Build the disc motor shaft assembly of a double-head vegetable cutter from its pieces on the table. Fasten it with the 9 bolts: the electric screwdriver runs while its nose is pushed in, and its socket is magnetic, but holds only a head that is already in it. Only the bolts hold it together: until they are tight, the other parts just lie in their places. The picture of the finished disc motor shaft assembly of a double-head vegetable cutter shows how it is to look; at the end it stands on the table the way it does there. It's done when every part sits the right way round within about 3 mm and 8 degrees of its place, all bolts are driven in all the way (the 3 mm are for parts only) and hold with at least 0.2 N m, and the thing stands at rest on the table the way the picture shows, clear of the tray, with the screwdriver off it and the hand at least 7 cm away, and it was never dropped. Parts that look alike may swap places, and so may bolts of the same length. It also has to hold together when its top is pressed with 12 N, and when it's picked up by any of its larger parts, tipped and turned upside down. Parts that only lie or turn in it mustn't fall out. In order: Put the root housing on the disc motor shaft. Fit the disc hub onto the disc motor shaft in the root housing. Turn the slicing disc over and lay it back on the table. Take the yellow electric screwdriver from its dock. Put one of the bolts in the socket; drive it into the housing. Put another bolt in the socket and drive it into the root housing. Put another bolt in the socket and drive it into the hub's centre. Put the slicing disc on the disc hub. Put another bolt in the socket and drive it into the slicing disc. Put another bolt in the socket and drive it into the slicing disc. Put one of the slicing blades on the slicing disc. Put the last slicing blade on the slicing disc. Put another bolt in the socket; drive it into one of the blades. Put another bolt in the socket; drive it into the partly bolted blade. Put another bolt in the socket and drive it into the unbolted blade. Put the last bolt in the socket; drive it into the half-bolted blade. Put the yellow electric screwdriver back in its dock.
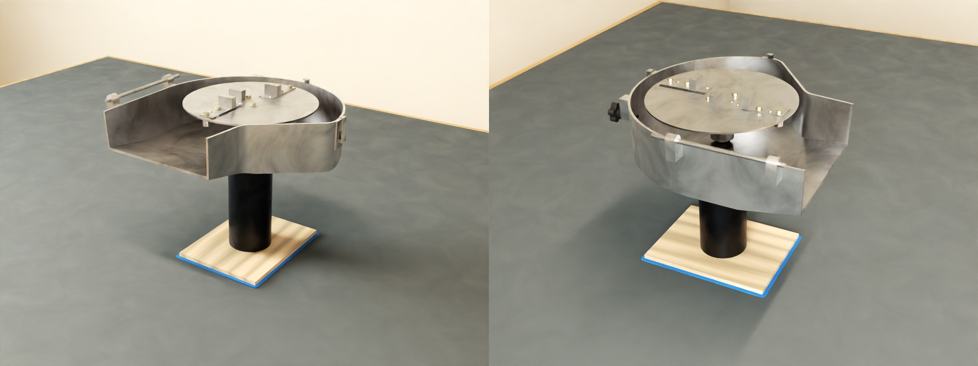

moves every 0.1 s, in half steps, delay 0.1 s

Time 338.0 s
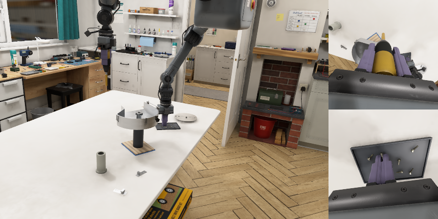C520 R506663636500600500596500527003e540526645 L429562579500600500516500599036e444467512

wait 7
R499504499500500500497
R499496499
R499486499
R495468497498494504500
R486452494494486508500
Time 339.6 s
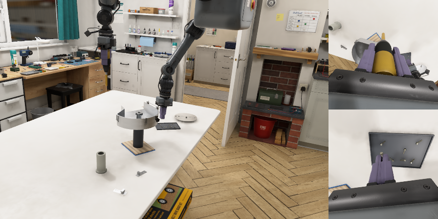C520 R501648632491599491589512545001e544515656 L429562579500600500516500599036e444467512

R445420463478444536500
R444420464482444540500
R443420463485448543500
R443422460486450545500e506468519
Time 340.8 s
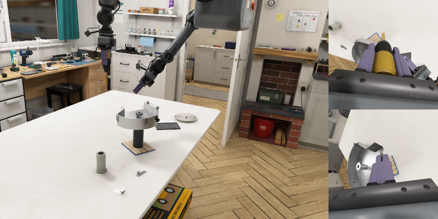C520 R459601604447553434459552575001e543504663 L429562579500600500516500599036e444467512

R417488446504478564500
R417488446504484564500
R424492448504488555500
R435496448503492543500
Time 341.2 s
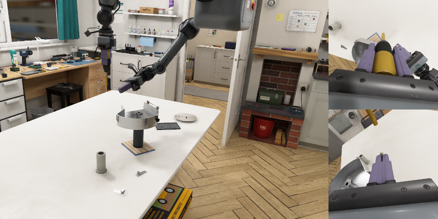C520 R441597592440526425427521565001e533519648 L429562579500600500516500599036e444467512

R447498453503496530500
R461502462502500517500
R474504475501500507500e483518448
R485502484
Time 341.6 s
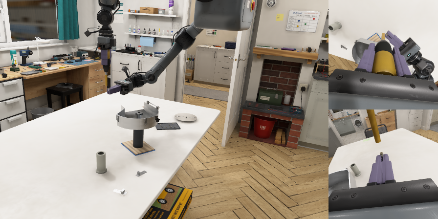C520 R429597581438512422422500562001e527530629 L429562579500600500516500599036e444467512

R493500493
hold
hold
hold
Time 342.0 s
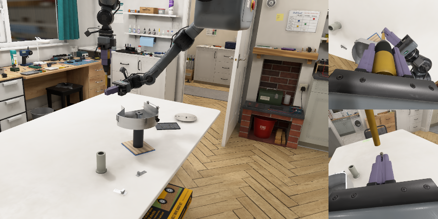C520 R427597579438512422422500562001e525531625 L429562579500600500516500599036e444467512

hold
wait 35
L499506501
L496514501
L496516501
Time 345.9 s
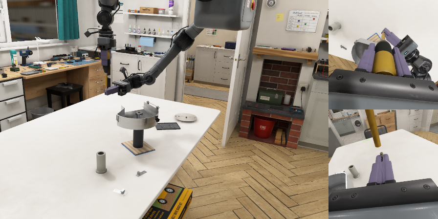C520 R427597579438512422422500562001e525531626 L429563579500600500516500599036e444468512

L496514501
L499510501
L500508500
L499508499
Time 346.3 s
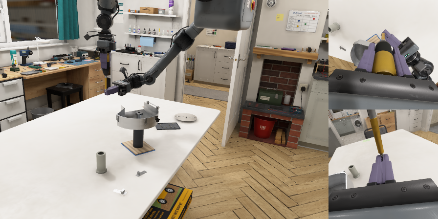C520 R427597579438512422422500562001e525531626 L428566579500600500516500599036e445470513

R499498499 L500510500
L500510500
R497494500499500501500 L499510501
hold
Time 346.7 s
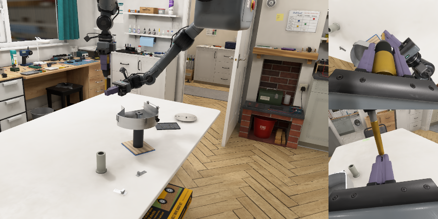C520 R427598579438513422422500562002e525531626 L428568579500600500516500599036e445471514

R499494499 L500506500
hold
L501504499
L500500500
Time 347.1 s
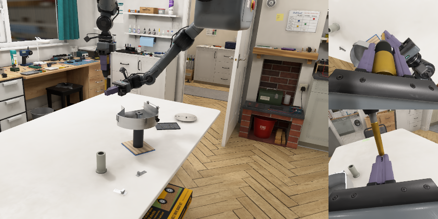C520 R427598579438513422422500562001e525531626 L428568579500600500516500599036e445471514

L500496500
L500496500
hold
hold
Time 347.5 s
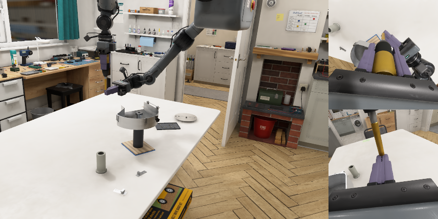C520 R427597579438512422422500562001e525531626 L428568579500600500516500599036e445471514

hold
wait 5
R500500500500500500514
R500500500500500500513
hold
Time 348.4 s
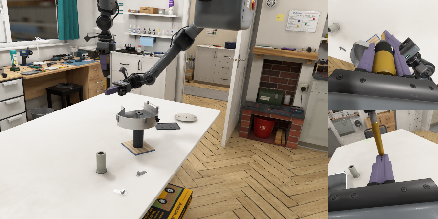C520 R427597579438512422422500562000e525531626 L428568579500600500516500599036e445471513

hold
hold
hold
hold
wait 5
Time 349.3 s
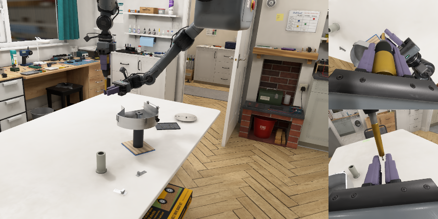C520 R427597579438512422422500562013e525531626 L428568579500600500516500599036e445471513

hold
hold
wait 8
R503498506
R507498510
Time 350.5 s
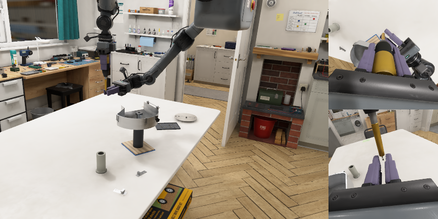C520 R427597579438512422422500562013e525531626 L428568579500600500516500599036e445471513

R516498521500500497500 L501492501
R523496528499502493500 L503486500
R529496536499504484500 L510482496
R535500539499504472500 L521484487
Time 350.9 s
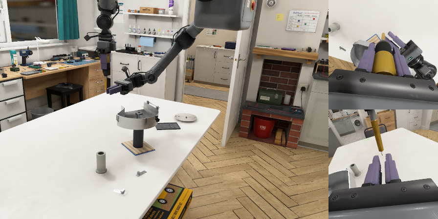C520 R430597583438514423422502563013e527529632 L428567579500600500516500599036e444470513

R539504540498508453500 L535490476e489486470
R540508539499514442500e511422579 L551498467
R540510536499520436500 L563512460e487502458
R548514535500524431500e512430562 L575522452
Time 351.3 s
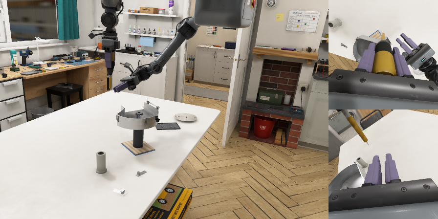C520 R438597592440533427432527568013e531515648 L436564575500600501516499599036e442468507

R542506538502528434500 L576518453e491510463
R545510538504532435500e509446537 L578524449
R542506538505536437500 L576520453e493512474
R547510538506540438500 L576526450
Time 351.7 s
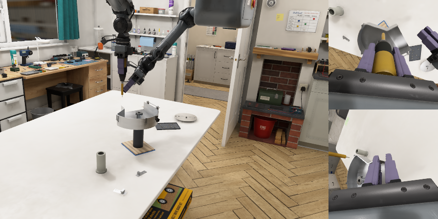C520 R448600601449562440470553580013e534500659 L453569564500600501516499599036e439471498

R543502539510544442500 L566522460
R542504541513546445500e489462502 L556530466
R543506539514550450500 L541538474
R543506539517552453500 L526540484
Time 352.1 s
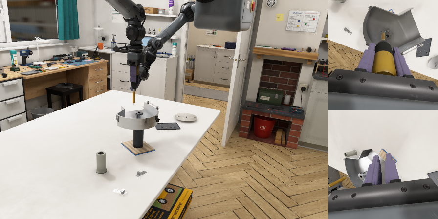C520 R459602610466585460522549584013e534492663 L468576554500600500516500599036e439476495

R543506539521554454500 L513544491
R542504538522556459500 L501546499
R540504536523552466500 L500544500
R535502530521544473500e469494480 L501538501
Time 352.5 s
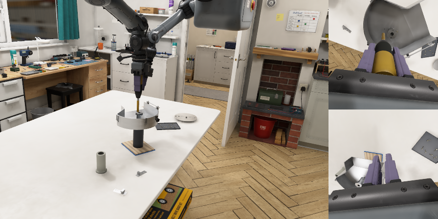C520 R469603620485598484568522570013e530489661 L472586552501600500516500599036e440483495

R524502521517534480500 L500528500
R515502514512522487500 L497516500
R508502506506512492500 L500508500
hold
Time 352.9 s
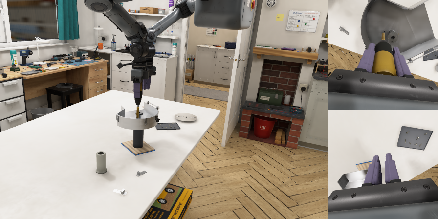C520 R476603625498600499586502551013e526488658 L472593552501600500516500599036e441487496

hold
hold
R500500500
hold
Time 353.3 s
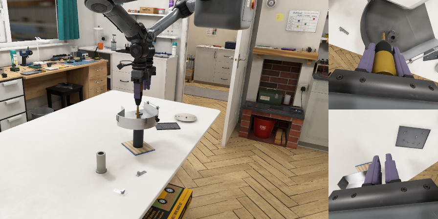C520 R476603625500600500587500550013e525489658 L472594552501600500516500599036e441488496

hold
hold
hold
hold
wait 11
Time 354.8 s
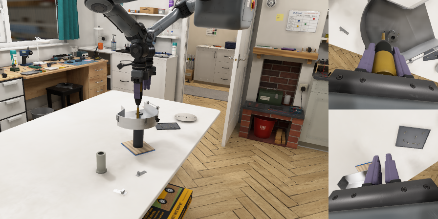C520 R476603625500600500587500550013e525489658 L472594552501600500516500599036e441488496

hold
hold
hold
hold
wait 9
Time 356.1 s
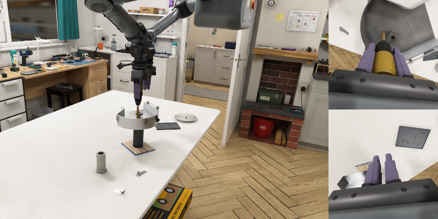C520 R476603625500600500587500550013e525489658 L472594552501600500516500599036e441488496

hold
hold
hold
hold
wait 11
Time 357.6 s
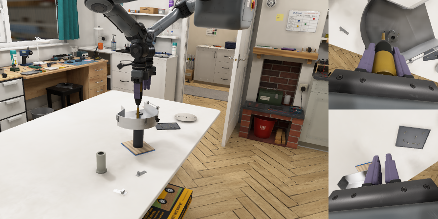C520 R476603625500600500587500550013e525489658 L472594552501600500516500599036e441488496

hold
hold
hold
hold
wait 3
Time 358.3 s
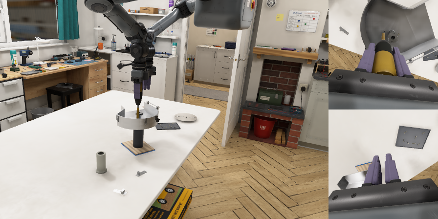C520 R476603625500600500587500550013e525489658 L472594552501600500516500599036e441488496

hold
hold
hold
hold
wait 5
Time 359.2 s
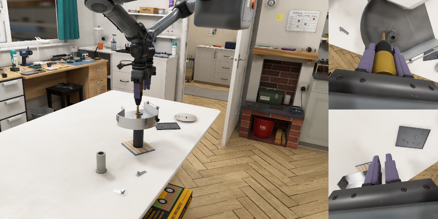C520 R476603625500600500587500550013e525489658 L472594552501600500516500599036e441488496

hold
hold
hold
hold
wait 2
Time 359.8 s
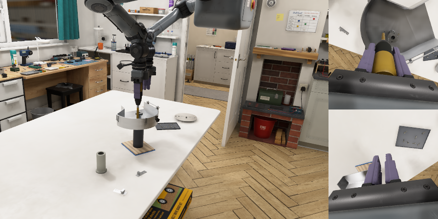C520 R476603625500600500587500550013e525489658 L472594552501600500516500599036e441488496

hold
hold
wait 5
L500504503
L500510506
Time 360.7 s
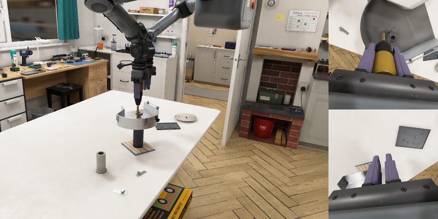C520 R476603625500600500587500550013e525489658 L472594552501600500516500599036e441488496

L500514506
L501512504
L500508503
L499504501
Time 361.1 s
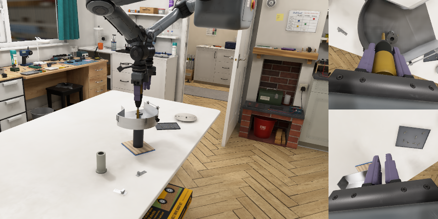C520 R476603625500600500587500550013e525489658 L472597553501600500516500599036e442490497

L500502500
L500500500
L499500501
hold
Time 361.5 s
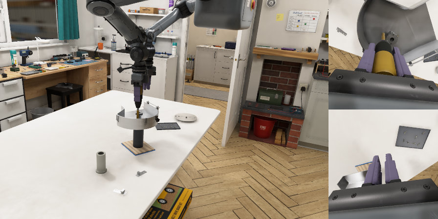C520 R476603625500600500587500550013e525489658 L472598554501600500516500599036e442490498

L499498499
hold
L501498499
L503500500
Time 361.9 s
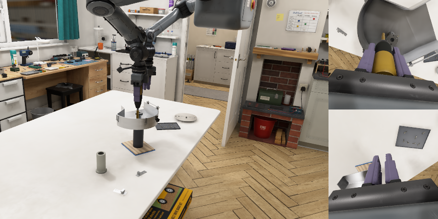C520 R476603625500600500587500550013e525489658 L472598553501600500516500599036e442490497

hold
L500498503
hold
L499498501
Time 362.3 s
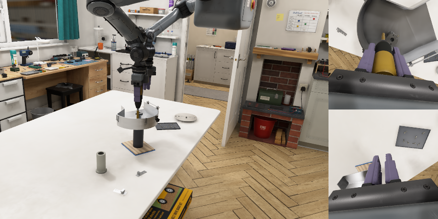C520 R476603625500600500587500550013e525489658 L472598554500600500516500599036e442491498

L497498500501500499500
L497498497
L500498497
L503498500
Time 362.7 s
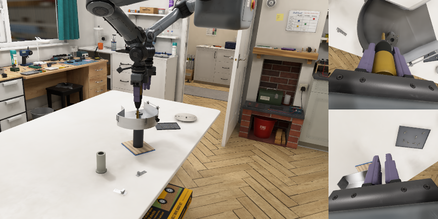C520 R476603625500600500587500550013e525489658 L472598553501600501516499599036e442490497

L504500502
hold
L500498503
L497498503
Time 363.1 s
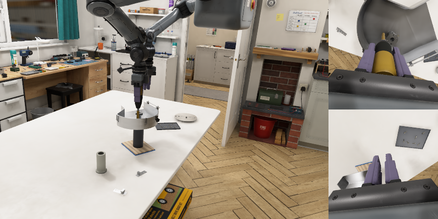C520 R476603625500600500587500550013e525489658 L472598553501600501516499599036e442491497

L499500501
hold
hold
L500498500
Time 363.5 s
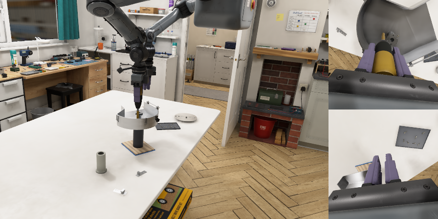C520 R476603625500600500587500550013e525489658 L472598554501600500516499599036e442491497

hold
hold
L500498500
L500500500
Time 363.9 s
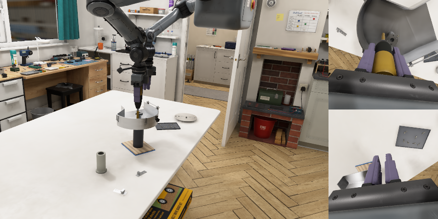C520 R476603625500600500587500550013e525489658 L472598553501600500516499599036e442491497

L500504500
L500508500
L500508500
L500508500
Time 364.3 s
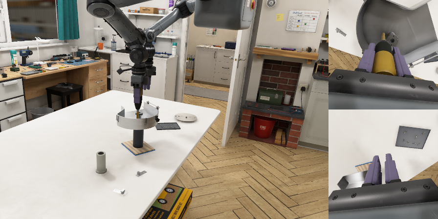C520 R476603625500600500587500550013e525489658 L472600553501600500516499599036e442492497

L500512500
L500510500
L500508500
hold
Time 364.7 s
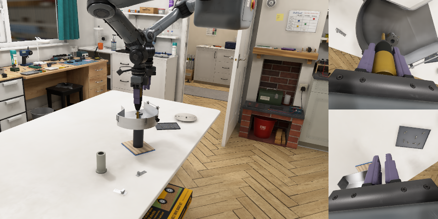C520 R476603625499600500587500550013e525489658 L472601553501600500516500599036e442492498

hold
L501508499
hold
hold
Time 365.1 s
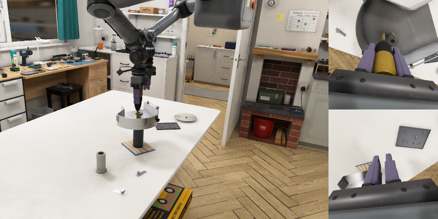C520 R476603625499600500587500550013e525489658 L472601553501600500516500599036e442492498

hold
L501508501
hold
hold
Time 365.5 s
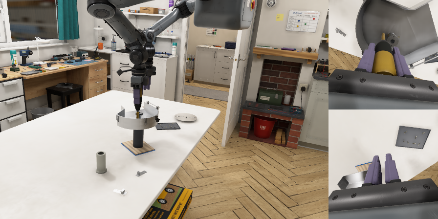C520 R476603625499600500587500550013e525489658 L472601554501600500516500599036e442492498

L501508499
hold
hold
hold
